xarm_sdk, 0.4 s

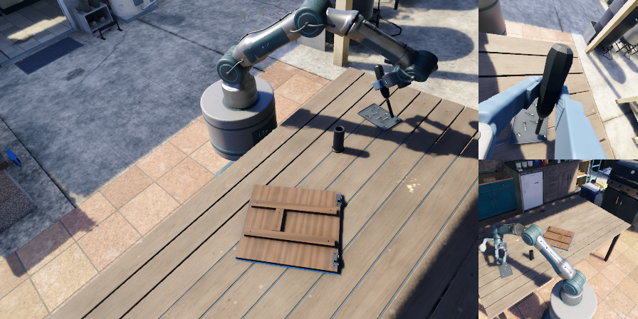R 534 316 911, -61 39 -69, 41 90 14, 29. Base. Camera 1053 -800 1770, -57 40 -72, 69 71 -15
arm.set_servo_cartesian([534.1, 316.3, 910.7, 168.2, -45.0, 163.9])
arm.set_gripper_position(272)
base.move(0.0, 0.0, 0.0)

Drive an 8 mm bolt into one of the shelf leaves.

arm.set_servo_cartesian([514.5, 300.1, 902.4, 170.9, -37.4, 177.8])
arm.set_gripper_position(0)
